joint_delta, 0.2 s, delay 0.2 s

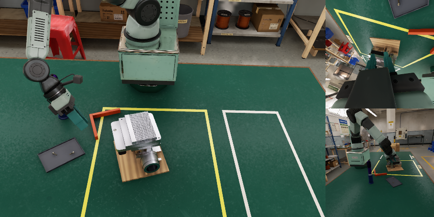R joints 61 53 33 99 16 44 20, 454 -214 170, 25 56 -79, -88 -20 -43, 25. Camera 1090 14 869, -72 4 -70, 1 100 5

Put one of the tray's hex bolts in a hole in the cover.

R526609451348582646631496
